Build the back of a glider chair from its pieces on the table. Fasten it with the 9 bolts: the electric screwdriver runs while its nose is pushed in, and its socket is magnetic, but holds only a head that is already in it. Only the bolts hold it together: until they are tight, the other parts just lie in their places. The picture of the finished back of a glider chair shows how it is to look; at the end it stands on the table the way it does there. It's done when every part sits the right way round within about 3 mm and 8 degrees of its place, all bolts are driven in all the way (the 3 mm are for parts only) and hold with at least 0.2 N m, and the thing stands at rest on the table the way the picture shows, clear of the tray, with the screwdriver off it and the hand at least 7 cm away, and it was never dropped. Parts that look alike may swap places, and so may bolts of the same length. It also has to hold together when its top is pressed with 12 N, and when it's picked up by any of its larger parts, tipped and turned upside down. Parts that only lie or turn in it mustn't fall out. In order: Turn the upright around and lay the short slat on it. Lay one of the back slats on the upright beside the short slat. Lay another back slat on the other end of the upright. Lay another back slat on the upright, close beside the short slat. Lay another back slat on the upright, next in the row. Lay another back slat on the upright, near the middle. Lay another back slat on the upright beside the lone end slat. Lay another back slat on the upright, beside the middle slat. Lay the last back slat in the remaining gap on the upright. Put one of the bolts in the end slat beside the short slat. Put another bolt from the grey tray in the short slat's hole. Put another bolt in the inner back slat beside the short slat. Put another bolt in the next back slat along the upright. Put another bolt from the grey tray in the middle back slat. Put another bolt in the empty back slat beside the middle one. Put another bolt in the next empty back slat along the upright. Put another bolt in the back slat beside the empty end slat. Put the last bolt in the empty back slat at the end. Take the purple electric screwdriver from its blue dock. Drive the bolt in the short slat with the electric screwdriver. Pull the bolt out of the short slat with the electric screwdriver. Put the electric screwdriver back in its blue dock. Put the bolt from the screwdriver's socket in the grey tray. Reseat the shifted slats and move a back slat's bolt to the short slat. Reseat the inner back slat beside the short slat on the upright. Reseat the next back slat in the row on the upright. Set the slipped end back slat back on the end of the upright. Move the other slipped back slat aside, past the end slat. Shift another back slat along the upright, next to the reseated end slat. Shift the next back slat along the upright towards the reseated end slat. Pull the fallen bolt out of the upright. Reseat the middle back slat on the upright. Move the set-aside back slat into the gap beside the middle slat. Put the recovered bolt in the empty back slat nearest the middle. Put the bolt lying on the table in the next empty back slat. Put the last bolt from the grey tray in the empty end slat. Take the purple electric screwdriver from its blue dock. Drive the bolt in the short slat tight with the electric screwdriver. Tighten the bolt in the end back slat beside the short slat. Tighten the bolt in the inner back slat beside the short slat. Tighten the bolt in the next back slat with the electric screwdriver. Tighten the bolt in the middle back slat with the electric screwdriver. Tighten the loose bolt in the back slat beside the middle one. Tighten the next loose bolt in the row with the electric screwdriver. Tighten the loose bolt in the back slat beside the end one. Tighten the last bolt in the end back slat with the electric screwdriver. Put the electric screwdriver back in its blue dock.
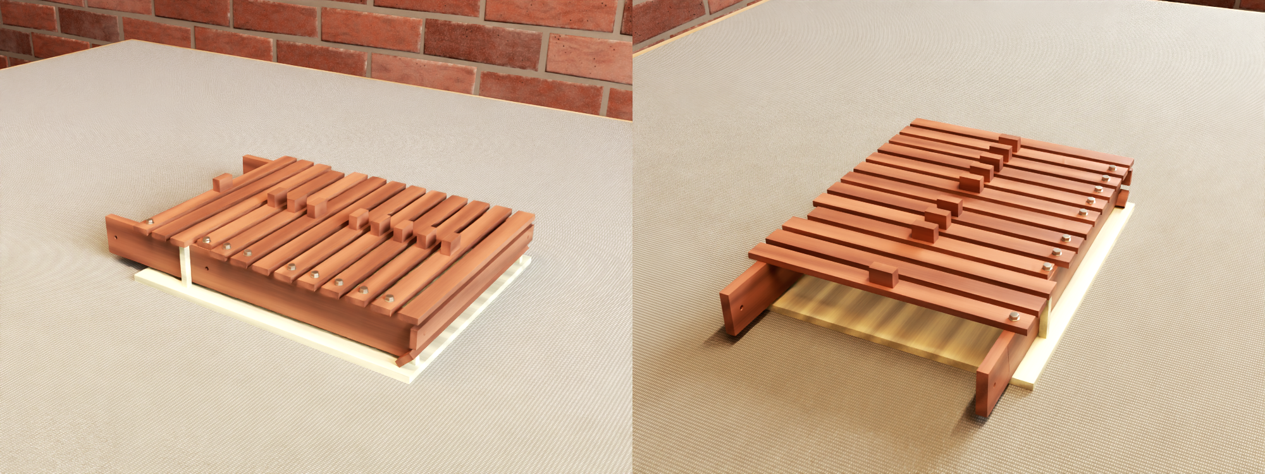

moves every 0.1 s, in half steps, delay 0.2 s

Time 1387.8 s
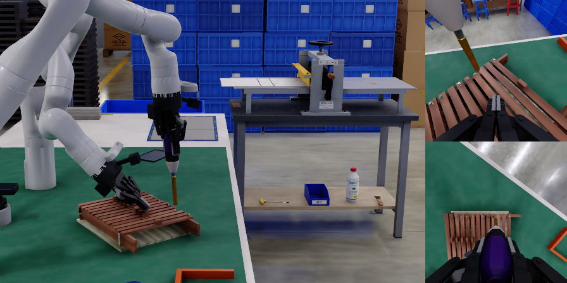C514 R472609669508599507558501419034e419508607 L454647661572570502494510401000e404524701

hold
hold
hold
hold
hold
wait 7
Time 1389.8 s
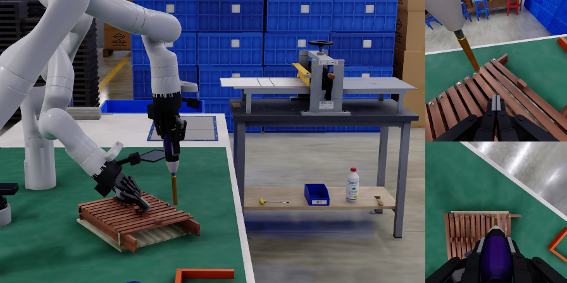C514 R472609669508599507558501419034e419508607 L454647661572570502494510401000e404524701

hold
hold
hold
hold
hold
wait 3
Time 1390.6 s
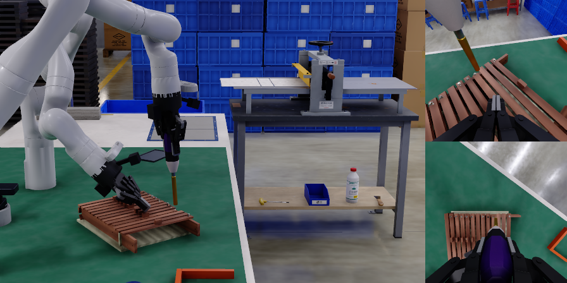C514 R472609669508599507558501419034e419508607 L454647661572570502494510401000e404524701

hold
hold
hold
hold
hold
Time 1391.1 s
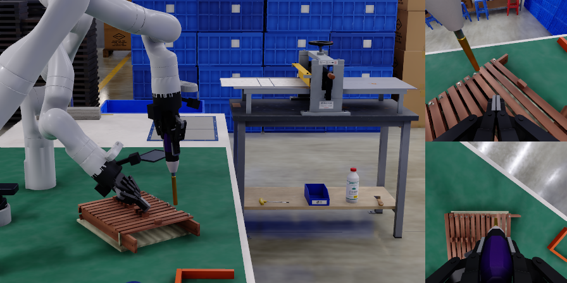C514 R472609669508599507558501419034e419508607 L454647661572570502494510401000e404524701

hold
hold
hold
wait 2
R499500504
R497502506
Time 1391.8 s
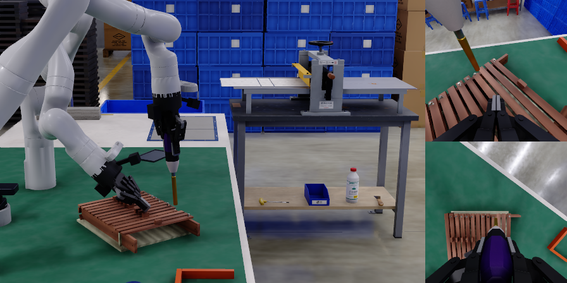C514 R472609669508599507558501419034e419508607 L454647661572570502494510401000e404524701

R495504511
R497502508
R497502508e506504499
R499502506
R500504502
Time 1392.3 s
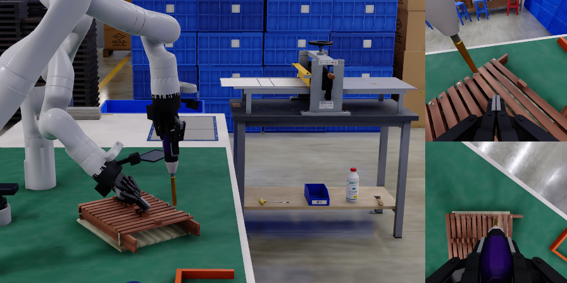C514 R471610671508599506558501419034e419508609 L454647661572570502494510401000e404524701

hold
hold
hold
hold
hold
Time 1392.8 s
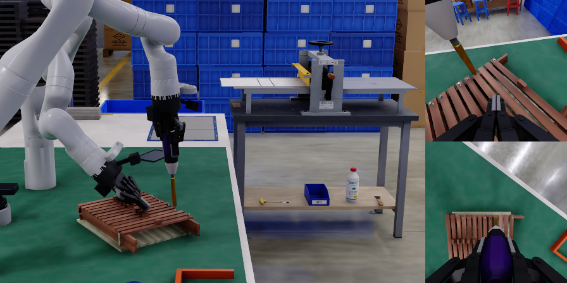C514 R471611671508599506558501419034e420509608 L454647661572570502494510401000e404524701

hold
hold
hold
hold
hold
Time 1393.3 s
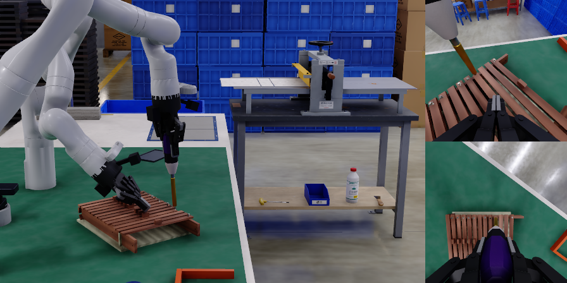C514 R471611671508599507558501419034e420509608 L454647661572570502494510401000e404524701

hold
hold
hold
hold
hold
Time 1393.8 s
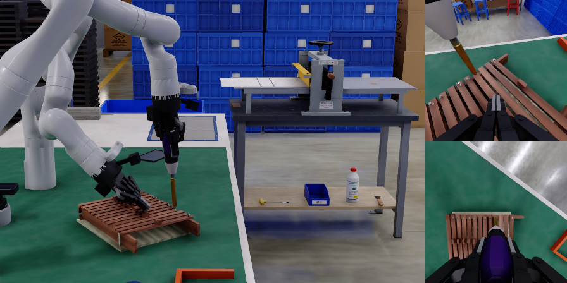C514 R471611671508599507558501419034e420509608 L454647661572570502494510401000e404524701

hold
hold
hold
hold
hold
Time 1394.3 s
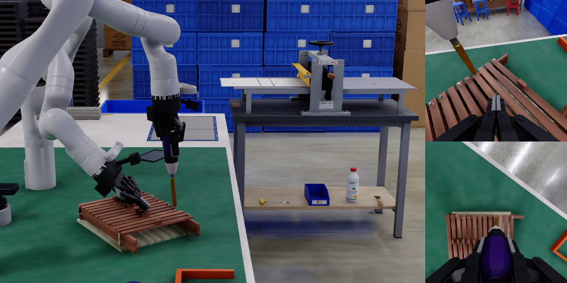C514 R471611671508599507558501419034e420509608 L454647661572570502494510401000e404524701

hold
hold
hold
hold
hold
